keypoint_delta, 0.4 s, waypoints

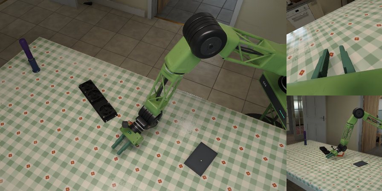R -131 1049 504, -69 39 -60, -65 3 76, 31. Base. Camera 1084, 0 78 63, 100 0 0

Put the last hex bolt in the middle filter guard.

R500499500500500501500500501 B393572473
